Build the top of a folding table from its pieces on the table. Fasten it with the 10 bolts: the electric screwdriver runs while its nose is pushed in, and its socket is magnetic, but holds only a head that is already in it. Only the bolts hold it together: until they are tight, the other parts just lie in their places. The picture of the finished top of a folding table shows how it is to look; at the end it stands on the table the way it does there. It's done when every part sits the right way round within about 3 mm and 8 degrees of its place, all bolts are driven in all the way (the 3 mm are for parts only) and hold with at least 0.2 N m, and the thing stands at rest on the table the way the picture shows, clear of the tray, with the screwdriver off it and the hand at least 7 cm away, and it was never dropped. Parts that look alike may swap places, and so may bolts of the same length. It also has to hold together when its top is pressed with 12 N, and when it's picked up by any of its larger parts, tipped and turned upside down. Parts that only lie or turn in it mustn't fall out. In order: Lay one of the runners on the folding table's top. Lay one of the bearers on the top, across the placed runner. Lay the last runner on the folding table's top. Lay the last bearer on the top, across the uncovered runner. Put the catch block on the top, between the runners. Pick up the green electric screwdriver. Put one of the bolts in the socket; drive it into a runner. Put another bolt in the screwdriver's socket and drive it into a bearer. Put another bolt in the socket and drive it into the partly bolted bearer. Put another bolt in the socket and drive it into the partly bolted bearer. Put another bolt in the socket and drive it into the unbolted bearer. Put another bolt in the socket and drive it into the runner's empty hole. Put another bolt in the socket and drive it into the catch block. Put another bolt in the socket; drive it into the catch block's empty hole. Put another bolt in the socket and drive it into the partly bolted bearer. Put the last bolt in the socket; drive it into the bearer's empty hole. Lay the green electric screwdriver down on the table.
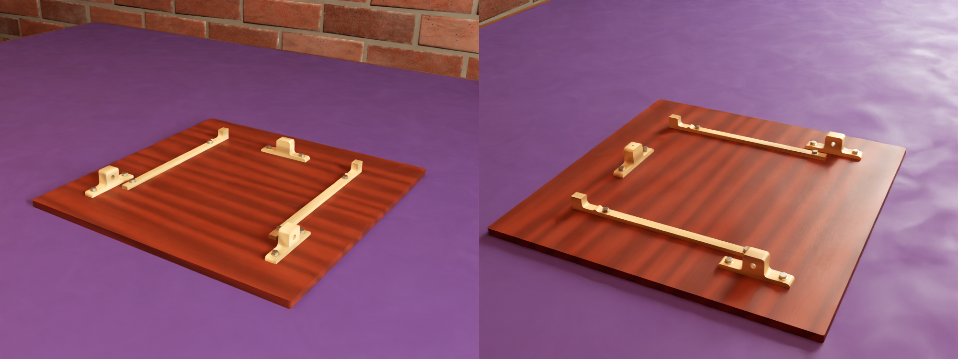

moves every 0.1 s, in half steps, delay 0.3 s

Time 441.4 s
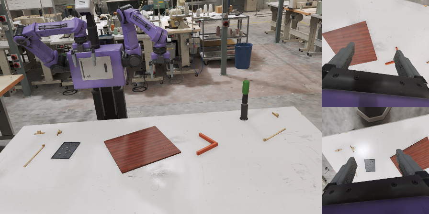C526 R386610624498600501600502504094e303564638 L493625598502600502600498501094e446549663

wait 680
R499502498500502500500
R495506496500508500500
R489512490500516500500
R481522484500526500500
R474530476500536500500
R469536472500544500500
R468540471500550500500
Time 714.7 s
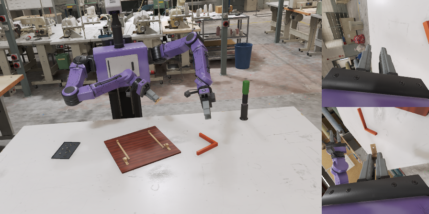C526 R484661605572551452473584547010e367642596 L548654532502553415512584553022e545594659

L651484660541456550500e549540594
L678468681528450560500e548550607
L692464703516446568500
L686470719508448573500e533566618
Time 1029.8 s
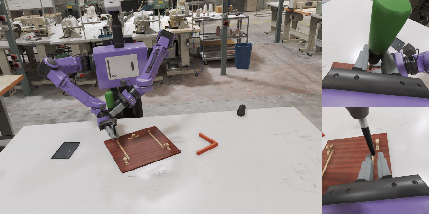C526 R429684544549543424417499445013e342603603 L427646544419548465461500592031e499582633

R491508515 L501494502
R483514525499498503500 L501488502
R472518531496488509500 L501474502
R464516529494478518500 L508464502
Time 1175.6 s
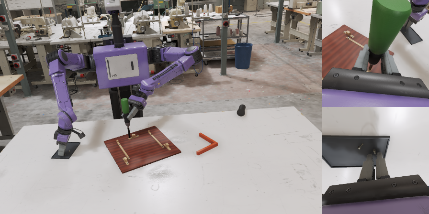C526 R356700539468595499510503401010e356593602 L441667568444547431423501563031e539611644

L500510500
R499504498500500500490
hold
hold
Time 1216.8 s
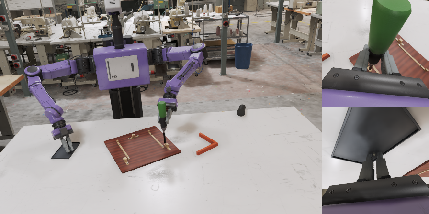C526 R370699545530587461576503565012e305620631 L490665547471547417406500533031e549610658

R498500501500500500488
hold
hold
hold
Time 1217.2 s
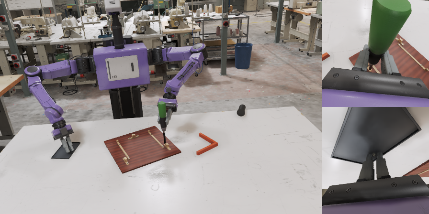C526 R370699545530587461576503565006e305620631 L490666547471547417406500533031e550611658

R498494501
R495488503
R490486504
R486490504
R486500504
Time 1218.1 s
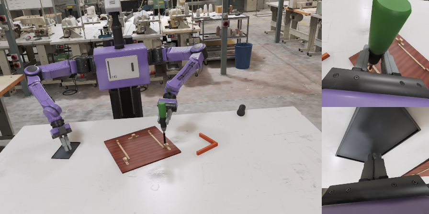C526 R368698546530587461576503565006e304620632 L490666547471547417406500533031e550611658

R501502502500500500506
hold
hold
R500494500
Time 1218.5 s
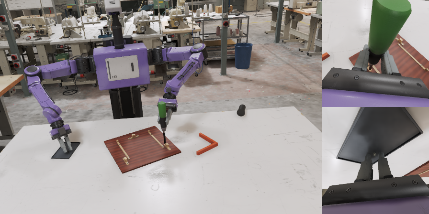C526 R367699546530587461576503565012e304620632 L490666547471547417406500533031e550611658

R500484500501500502500
R502480499505500504500
R502486496511500510500
R504494495516500514503
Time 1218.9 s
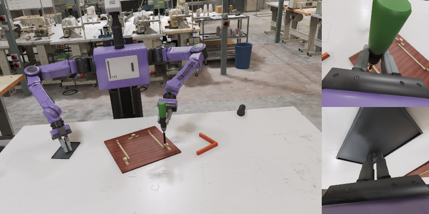C526 R367699546530587461576503565012e304620632 L490666547471547417406500533031e550611658

R506500494518500514500
R504502495517500513496
R505500497515500512500
R502500499
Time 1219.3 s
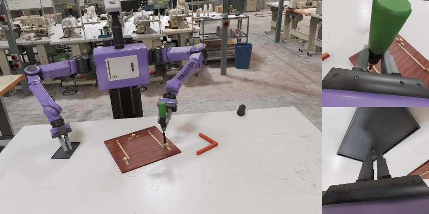C526 R368698545524592468576502565015e306618629 L490666547471547417406500533031e550611658

hold
hold
hold
hold
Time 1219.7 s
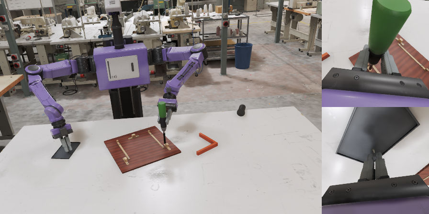C526 R368698545520594473576502565008e309617625 L490666547471547417406500533031e550611658

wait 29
R500500500 L500498500
R500504500500506500500 L500504500
R501508497500510500500 L500512500
R501512497 L500516500
R502512499 L500514500
R500512500
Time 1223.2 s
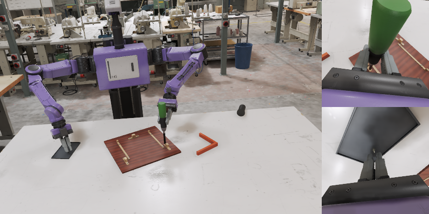C526 R368698544519594473578503563008e309617624 L490666546471547417406500533031e549611658

R500510500 L502512499
hold
hold
L502510499
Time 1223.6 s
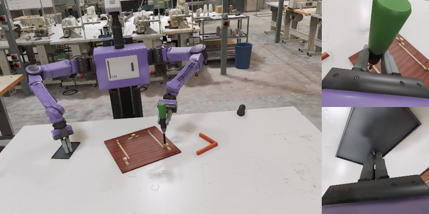C526 R368700544519594472579503561008e310617624 L490667547471547417406501533031e550612658

R501502497501500502492
hold
hold
hold
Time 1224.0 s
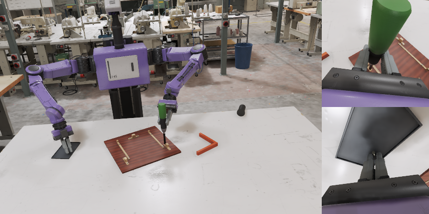C526 R368700544518594472579503561001e310617624 L490667547471547417406500533031e550612658

hold
L500510500
hold
hold
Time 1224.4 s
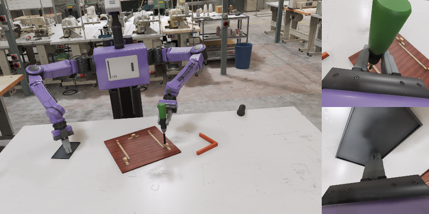C526 R368700544518594473579503561002e310617623 L490667547471547417406500533031e550612658

R500500500 L502510499
R500494500 L502512499
R500486500
R500474500
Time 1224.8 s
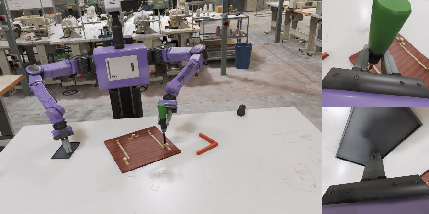C526 R368700544518594473579503561002e310617623 L490667547471547417406501533031e550613658

R502466499 L500510500
R502464499
R502470499 L500510500
hold
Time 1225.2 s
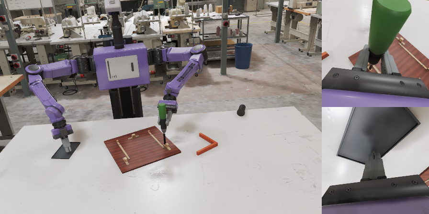C526 R368697544518594472579503561002e309616624 L490668547471547417406500533031e550613658

R499490498 L502512499
hold
hold
R502500499
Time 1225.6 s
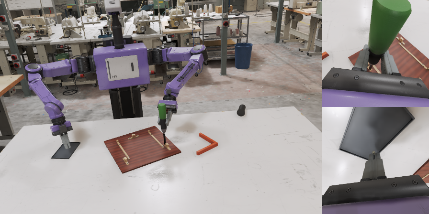C526 R368693544518594472579503561002e309615625 L490668547471547416406501533031e550613658

hold
hold
hold
hold
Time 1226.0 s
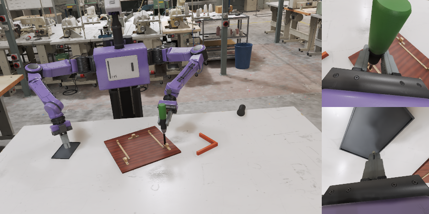C526 R368693544518594472579503561002e309615625 L490668547471547417406500533031e550613658

hold
hold
hold
L500510500
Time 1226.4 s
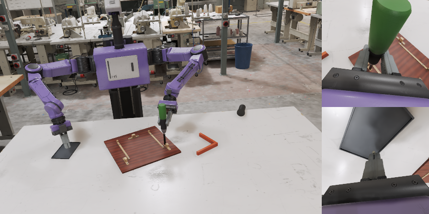C526 R368693544518594472579503561002e309615625 L490668547471547417406500533031e550613658

hold
hold
hold
hold
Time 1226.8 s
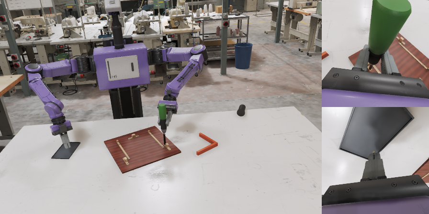C526 R368693544518594472579503561002e309615625 L490668547471547416406501533031e550613658

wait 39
R502494499
R502478499502502499500
R512466500505508497500
R534464502511516495500e512490485
R558474506518526496500
R578486508525534494500
R588494509526538493500
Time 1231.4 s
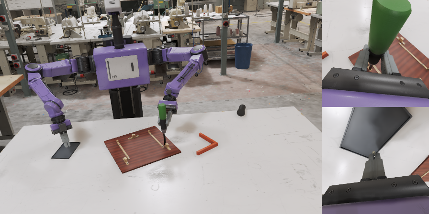C526 R369690545518595473580501560002e309614625 L490668547471547416406501533031e550613658

R591498510528542492500
R593500510528542492500
R593502510528542492500e565486450
R595502512528542492500
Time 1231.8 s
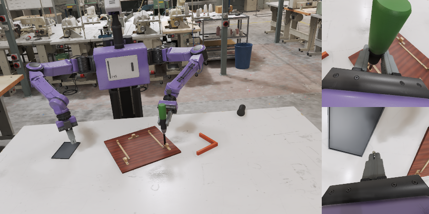C526 R380687546517597482589492544002e317611617 L490668547471547417406500533031e550613658

R595502512528542492500
R594500515528542492500
R593500513528542492500e566496462
R593500513530542491500
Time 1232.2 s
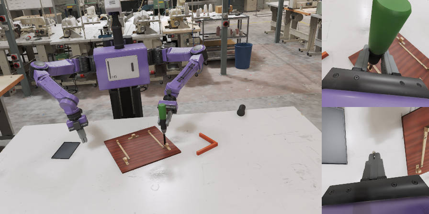C526 R396688547519598494597482518002e327608609 L490668547471547417406501533031e550613658

R593500510530542491500
R595500509530542491500
R595500509528542492500
R595500509528542492500e566512478
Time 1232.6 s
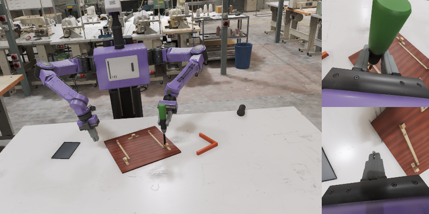C526 R408688549522597503597478495002e338607604 L490668547471547416406500533031e550613658

R595500509528542492500
R597500508528542492500
R597500508528542492500
R598502510527542490500
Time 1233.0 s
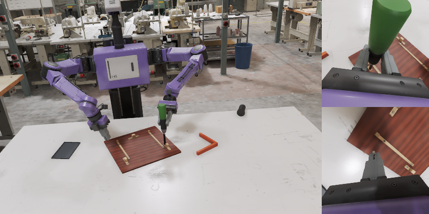C526 R423688550528595513593477470002e348608600 L490668547471547417406500533031e550613658

R597500508527542490500e559522489
R596500506527542490500
R596500506528544492500
R596498506528544492500
